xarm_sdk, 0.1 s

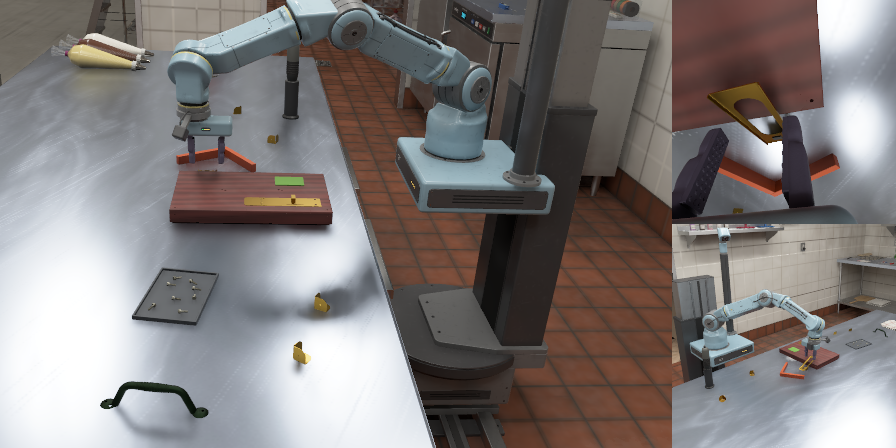R 687 246 65, -1 -3 -100, 100 1 -1, 48. Base. Camera 566 1650 586, -12 -90 -43, -99 10 7
arm.set_servo_cartesian([686.9, 245.5, 64.8, -179.6, 1.6, 90.8])
arm.set_gripper_position(565)
base.move(0.0, 0.0, 0.0)

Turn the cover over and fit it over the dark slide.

arm.set_servo_cartesian([686.6, 258.2, 70.4, -179.8, 9.8, 90.5])
arm.set_gripper_position(563)
